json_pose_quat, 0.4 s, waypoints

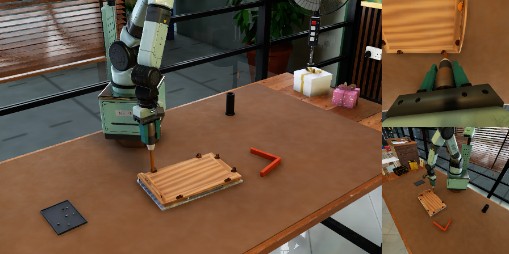R 133 -298 167, 0 1 -100, -65 -76 -1, 37. Camera 485 -1601 875, -14 88 -45, 99 15 -2
{"arm": {"position": [0.133, -0.298, 0.167], "rotation": [0.006, -0.938, 0.348, 0.003], "gripper": 0.037}}

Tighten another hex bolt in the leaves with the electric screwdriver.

{"arm": {"position": [0.133, -0.298, 0.165], "gripper": 0.000}}
